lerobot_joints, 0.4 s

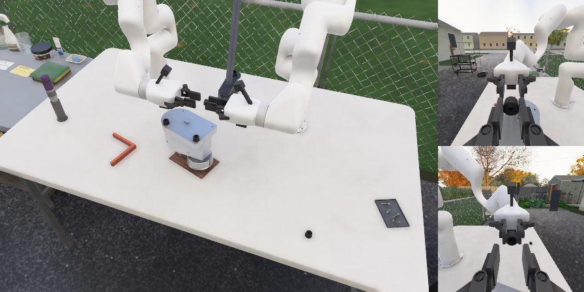R joints 74 -5 -56 136 99 74 -135, 438 13 330, 0 100 0, 100 0 0, 34. L joints 26 -6 -27 139 87 89 -134, 440 96 331, 0 -100 1, -100 0 0, 22. Camera 1255 409 1010, -66 -24 -71, -34 94 0
{"right_j1.pos": 73.6, "right_j2.pos": -5.2, "right_j3.pos": -55.7, "right_j4.pos": 136.2, "right_j5.pos": 99.3, "right_j6.pos": 74.0, "right_j7.pos": -135.3, "right_grip.pos": 38, "left_j1.pos": 25.7, "left_j2.pos": -5.9, "left_j3.pos": -27.2, "left_j4.pos": 139.2, "left_j5.pos": 87.2, "left_j6.pos": 89.3, "left_j7.pos": -134.1, "left_grip.pos": 25}

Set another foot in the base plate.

{"right_j1.pos": 73.9, "right_j2.pos": -4.6, "right_j3.pos": -55.3, "right_j4.pos": 135.7, "right_j5.pos": 100.1, "right_j6.pos": 73.8, "right_j7.pos": -135.2, "right_grip.pos": 33, "left_j1.pos": 25.7, "left_j2.pos": -6.0, "left_j3.pos": -27.1, "left_j4.pos": 139.2, "left_j5.pos": 87.2, "left_j6.pos": 89.2, "left_j7.pos": -134.1, "left_grip.pos": 0}
